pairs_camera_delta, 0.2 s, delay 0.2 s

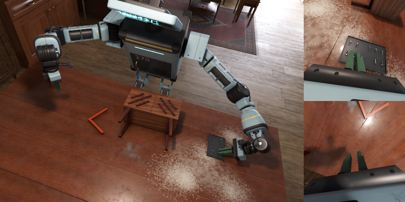R -478 -69 1082, -10 68 73, 50 67 -55, 18. L 379 279 1167, -80 28 52, 20 -70 68, 6. Base. Camera 1019, 9 -68 -73

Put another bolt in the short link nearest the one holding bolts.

R: position x=+0 y=+0 z=+0 | L: position x=-3 y=-13 z=-10 rotation rx=+1.3 ry=+0.2 rz=-0.7 grip=-6 | base forward=+0 left=+0 turn_left=+0.0
